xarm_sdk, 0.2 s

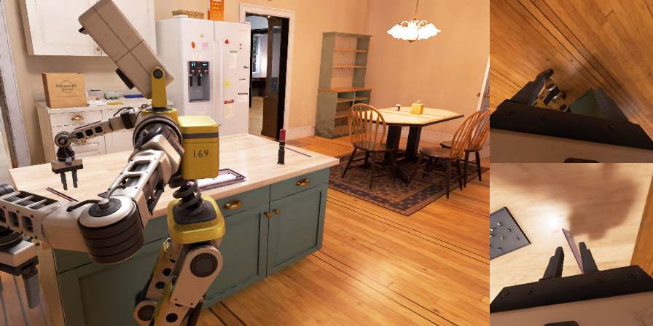R 419 -497 75, 0 0 -100, 86 51 0, 30. L 361 324 141, 1 0 -100, 82 -58 1, 97. Base. Camera 67 1015 620, -26 -92 -30, -96 27 2
right.set_servo_cartesian([419.2, -496.7, 75.1, 180.0, -0.1, 120.5])
right.set_gripper_position(232)
left.set_servo_cartesian([361.5, 323.6, 140.6, 179.5, -0.3, 54.6])
left.set_gripper_position(751)
base.move(0.0, 0.0, 0.0)

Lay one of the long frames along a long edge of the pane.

right.set_servo_cartesian([422.0, -504.2, 72.3, 179.9, -0.1, 128.5])
left.set_servo_cartesian([361.8, 323.4, 140.6, 179.5, -0.3, 54.6])
